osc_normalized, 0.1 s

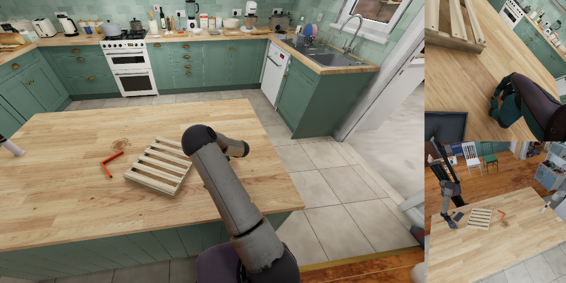R 625 -1 -3, 3 1 -100, 94 35 4, 1, tips 18 35 107, 19 59 108, 6 43 71, -10 41 62, -22 40 56. Base. Camera 23 144 767, 70 -9 -71, -13 -99 0

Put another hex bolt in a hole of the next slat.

[-0.001, 0.000, 0.007, 0.000, 0.000, 0.000, 0.98, 0.000, 0.000, 0.000, 0.000, 0.000, 0.000, 0.000, 0.000, 0.000, 0.000, 0.000, 0.000, -0.001, 0.000, 0.006, 0.000, 0.000, 0.000]
